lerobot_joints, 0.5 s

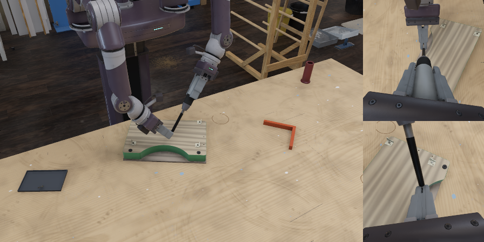R joints 1 67 22 83 97 40 -10, 479 -51 104, 18 64 -75, 97 0 24, 2. L joints 3 40 28 102 93 39 -20, 449 66 224, 20 -62 -76, -91 17 -37, 32. Torso joints 844. Base. Camera 1332 -429 899, -70 36 -62, 46 89 -1
{"right_j1.pos": 0.6, "right_j2.pos": 67.2, "right_j3.pos": 22.1, "right_j4.pos": 83.0, "right_j5.pos": 97.0, "right_j6.pos": 40.1, "right_j7.pos": -9.8, "right_grip.pos": 2, "left_j1.pos": 2.5, "left_j2.pos": 39.9, "left_j3.pos": 28.0, "left_j4.pos": 102.2, "left_j5.pos": 93.3, "left_j6.pos": 38.8, "left_j7.pos": -19.9, "left_grip.pos": 34, "t1.pos": 843.7, "forward.pos": 0.0, "left.pos": 0.0, "turn_left.pos": 0.0}

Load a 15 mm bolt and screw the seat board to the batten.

{"right_j1.pos": 0.5, "right_j2.pos": 67.1, "right_j3.pos": 22.4, "right_j4.pos": 82.9, "right_j5.pos": 97.8, "right_j6.pos": 39.9, "right_j7.pos": -10.8, "right_grip.pos": 18, "left_j1.pos": 2.7, "left_j2.pos": 39.7, "left_j3.pos": 28.0, "left_j4.pos": 102.3, "left_j5.pos": 93.2, "left_j6.pos": 38.9, "left_j7.pos": -20.0, "left_grip.pos": 24, "t1.pos": 843.8, "forward.pos": -0.1, "left.pos": 0.0, "turn_left.pos": 0.0}
